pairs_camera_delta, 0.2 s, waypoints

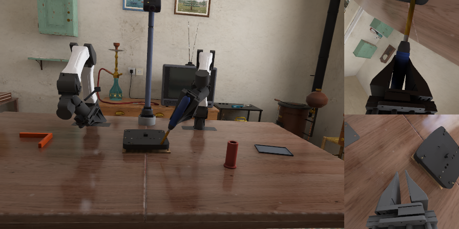R -318 27 1102, 49 68 55, 84 -20 -50, 18. L 11 21 933, -59 48 -65, 78 56 -28, 30. Camera 386, 7 -97 -23

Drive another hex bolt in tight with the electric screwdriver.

R: position x=+0 y=+0 z=+0 rotation rx=+0.0 ry=+0.0 rz=+0.1 | L: position x=+1 y=-3 z=-2 rotation rx=+0.4 ry=-0.1 rz=-0.7 grip=-10
